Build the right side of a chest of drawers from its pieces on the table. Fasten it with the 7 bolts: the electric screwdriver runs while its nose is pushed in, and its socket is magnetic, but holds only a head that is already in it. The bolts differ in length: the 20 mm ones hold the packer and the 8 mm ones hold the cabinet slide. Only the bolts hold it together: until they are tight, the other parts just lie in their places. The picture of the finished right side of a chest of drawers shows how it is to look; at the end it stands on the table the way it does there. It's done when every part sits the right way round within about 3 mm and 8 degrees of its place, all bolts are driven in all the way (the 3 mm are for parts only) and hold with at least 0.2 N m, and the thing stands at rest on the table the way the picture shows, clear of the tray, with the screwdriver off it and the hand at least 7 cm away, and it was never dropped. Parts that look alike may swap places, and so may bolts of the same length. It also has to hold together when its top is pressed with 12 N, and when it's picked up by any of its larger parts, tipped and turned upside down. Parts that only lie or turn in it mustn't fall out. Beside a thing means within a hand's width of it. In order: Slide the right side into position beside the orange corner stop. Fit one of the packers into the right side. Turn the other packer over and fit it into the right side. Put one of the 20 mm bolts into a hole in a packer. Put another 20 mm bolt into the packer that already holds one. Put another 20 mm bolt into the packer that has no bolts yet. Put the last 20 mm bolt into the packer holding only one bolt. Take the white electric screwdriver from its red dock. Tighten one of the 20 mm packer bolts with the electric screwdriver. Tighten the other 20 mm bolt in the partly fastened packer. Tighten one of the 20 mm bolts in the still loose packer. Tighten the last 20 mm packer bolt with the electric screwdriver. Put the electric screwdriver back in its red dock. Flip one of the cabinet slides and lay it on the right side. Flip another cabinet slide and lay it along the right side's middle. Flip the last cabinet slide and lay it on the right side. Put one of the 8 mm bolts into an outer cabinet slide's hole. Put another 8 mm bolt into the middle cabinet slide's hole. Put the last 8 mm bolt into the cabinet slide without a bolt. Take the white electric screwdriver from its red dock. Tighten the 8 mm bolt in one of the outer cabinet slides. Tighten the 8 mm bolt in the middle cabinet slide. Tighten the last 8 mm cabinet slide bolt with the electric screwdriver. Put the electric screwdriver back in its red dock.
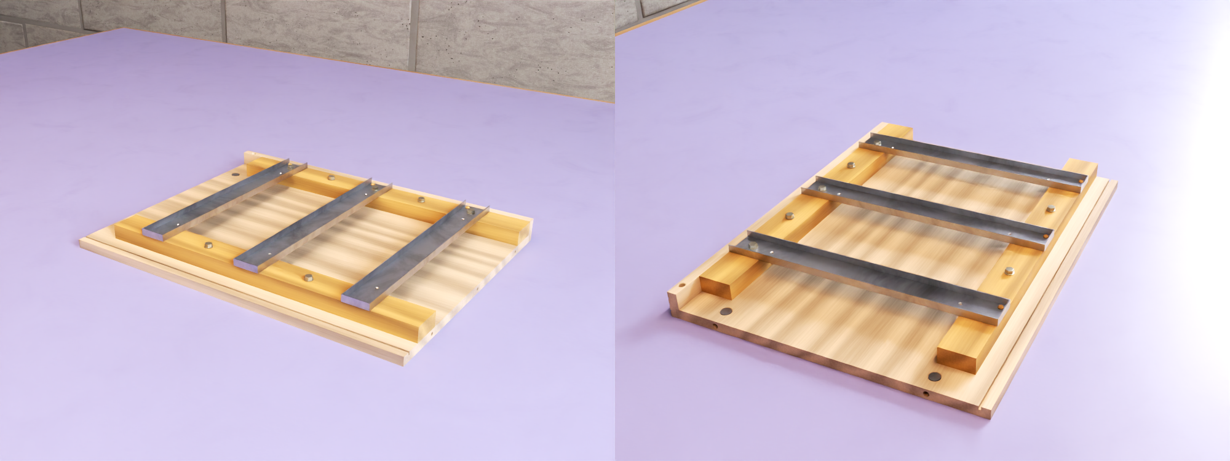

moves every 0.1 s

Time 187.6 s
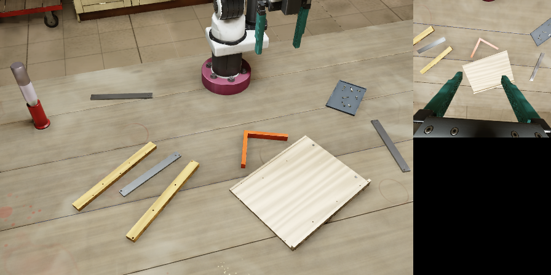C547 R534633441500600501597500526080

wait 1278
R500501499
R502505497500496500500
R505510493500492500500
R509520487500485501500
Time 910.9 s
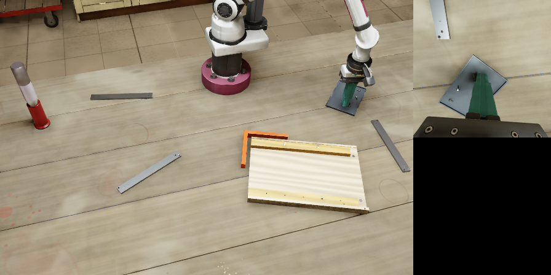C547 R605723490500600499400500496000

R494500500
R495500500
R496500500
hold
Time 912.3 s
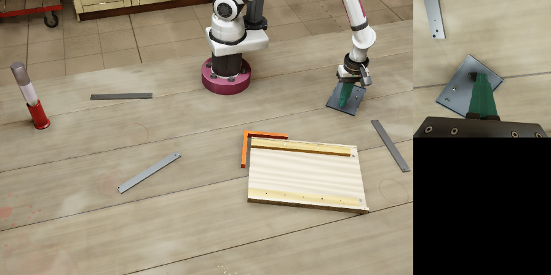C547 R603723490500600499400500496000

R500498500501500500500
R500495500502500500512
R500494501511501501500
R501493503520503501500
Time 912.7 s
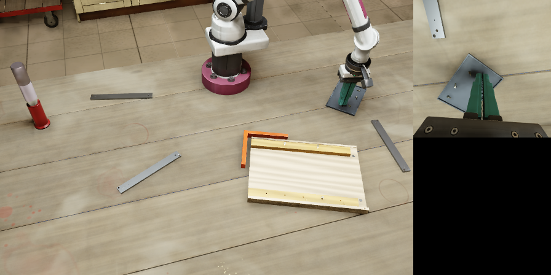C547 R603721490499600509400499497009

R503494504524504500500
R503495504521503499500
R502497502513502499500
R501499501505501500500
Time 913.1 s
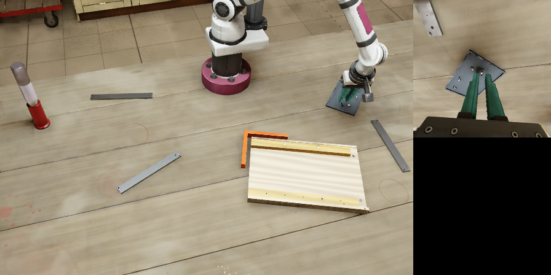C547 R604719491500595533400500501012

hold
hold
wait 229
R500501500
R500507500
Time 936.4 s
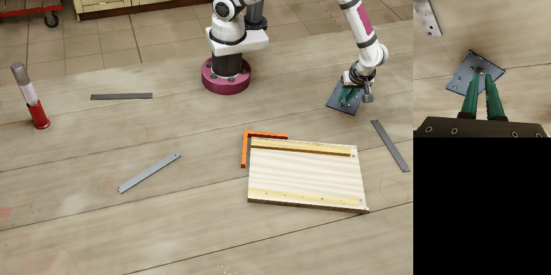C547 R604720492500594533400500501012

R500514500
R500515500
R500509500
hold
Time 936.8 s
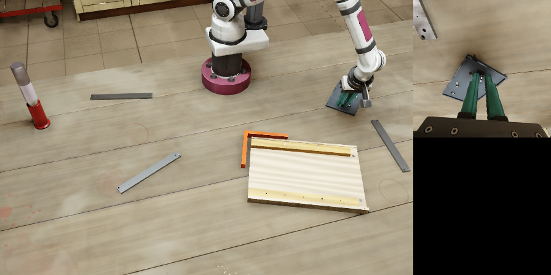C547 R604724492500594533400500501012

hold
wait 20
R500502500500500500496
hold
R500502500500500500496
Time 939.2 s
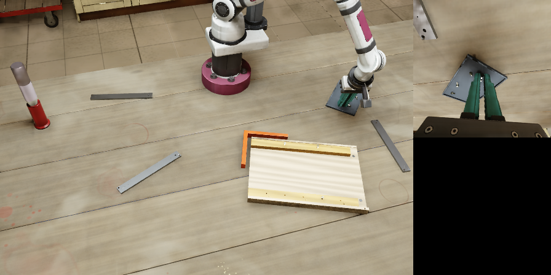C547 R604724492500594533400500501007

R500502500500500500497
hold
hold
hold
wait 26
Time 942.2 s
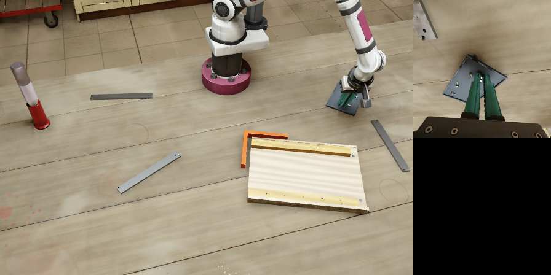C547 R604724492500594533400500501006

hold
hold
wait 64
R500500500
R500497500
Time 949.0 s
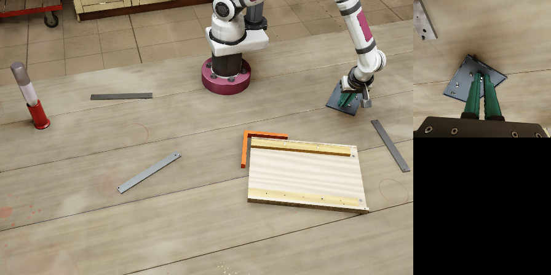C547 R604724492500594533400500501006

R499491500
R499485500
R499481499499500500500
R499479497498500500500
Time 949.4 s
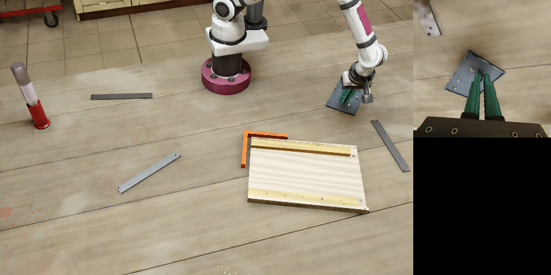C547 R604719491500595532400500501006

R496482491496502501500
R491486483492504501500
R486493473487506501500
R480498464482508502500
